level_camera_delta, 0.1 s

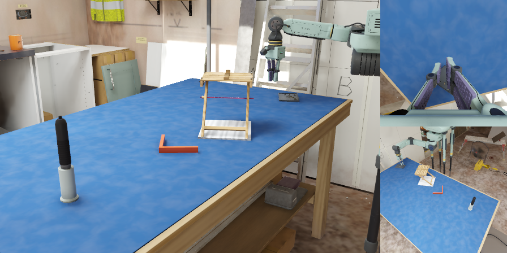R 388 407 1931, 1 100 -1, -54 1 84, 11. Base. Camera 529, 0 32 95, 100 1 0

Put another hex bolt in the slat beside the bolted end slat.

R530524537501490500500 B500500500
